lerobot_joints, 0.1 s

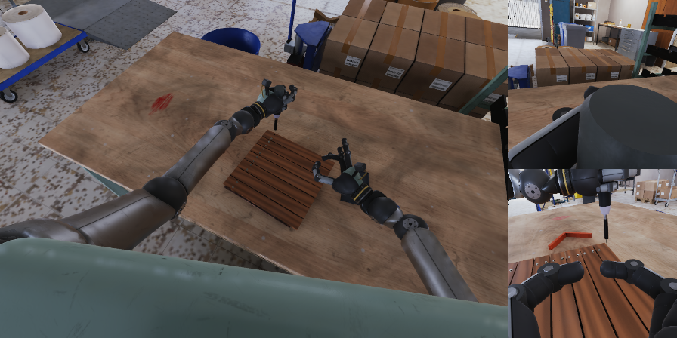R joints -6 31 -13 93 -29 22 110, 554 -147 157, 67 74 -3, 74 -67 -1, 14, tips 0 -17 129, 23 103 129, 0 15 130, -23 103 129. L joints 35 2 -25 50 -19 16 104, 801 -34 230, 77 -64 5, -64 -77 3, 0, tips 0 1 138, 23 31 53, 0 17 77, -23 34 48. Torso joints 818. Base. Camera 123 8 769, 51 7 -86, 14 -99 0
{"right_j1.pos": -5.8, "right_j2.pos": 31.5, "right_j3.pos": -13.0, "right_j4.pos": 92.8, "right_j5.pos": -29.0, "right_j6.pos": 22.2, "right_j7.pos": 110.1, "right_grip.pos": 11, "right_thumb_x.pos": 0.0, "right_thumb_y.pos": -17.1, "right_thumb_z.pos": 128.9, "right_index_x.pos": 23.0, "right_index_y.pos": 102.7, "right_index_z.pos": 128.9, "right_middle_x.pos": 0.0, "right_middle_y.pos": 14.9, "right_middle_z.pos": 130.2, "right_ring_x.pos": -23.0, "right_ring_y.pos": 102.5, "right_ring_z.pos": 129.1, "left_j1.pos": 35.0, "left_j2.pos": 2.4, "left_j3.pos": -25.5, "left_j4.pos": 50.4, "left_j5.pos": -18.6, "left_j6.pos": 15.9, "left_j7.pos": 104.1, "left_grip.pos": 0, "left_thumb_x.pos": 0.0, "left_thumb_y.pos": 1.2, "left_thumb_z.pos": 138.4, "left_index_x.pos": 23.0, "left_index_y.pos": 31.5, "left_index_z.pos": 52.5, "left_middle_x.pos": 0.0, "left_middle_y.pos": 17.0, "left_middle_z.pos": 76.9, "left_ring_x.pos": -23.0, "left_ring_y.pos": 34.2, "left_ring_z.pos": 48.3, "t1.pos": 817.8, "forward.pos": 0.0, "left.pos": 0.0, "turn_left.pos": 0.0}

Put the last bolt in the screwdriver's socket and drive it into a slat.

{"right_j1.pos": -5.8, "right_j2.pos": 31.5, "right_j3.pos": -13.0, "right_j4.pos": 92.8, "right_j5.pos": -29.0, "right_j6.pos": 22.2, "right_j7.pos": 110.1, "right_grip.pos": 11, "right_thumb_x.pos": 0.0, "right_thumb_y.pos": -17.5, "right_thumb_z.pos": 128.9, "right_index_x.pos": 23.0, "right_index_y.pos": 103.3, "right_index_z.pos": 128.3, "right_middle_x.pos": 0.0, "right_middle_y.pos": 14.6, "right_middle_z.pos": 130.2, "right_ring_x.pos": -23.0, "right_ring_y.pos": 102.5, "right_ring_z.pos": 129.1, "left_j1.pos": 35.5, "left_j2.pos": 2.0, "left_j3.pos": -25.8, "left_j4.pos": 47.7, "left_j5.pos": -18.6, "left_j6.pos": 17.3, "left_j7.pos": 103.5, "left_grip.pos": 0, "left_thumb_x.pos": 0.0, "left_thumb_y.pos": -4.4, "left_thumb_z.pos": 136.5, "left_index_x.pos": 20.0, "left_index_y.pos": -9.6, "left_index_z.pos": 20.8, "left_middle_x.pos": 3.0, "left_middle_y.pos": -12.0, "left_middle_z.pos": 19.5, "left_ring_x.pos": -20.0, "left_ring_y.pos": -11.8, "left_ring_z.pos": 19.3, "t1.pos": 817.9, "forward.pos": 0.1, "left.pos": 0.0, "turn_left.pos": 0.0}
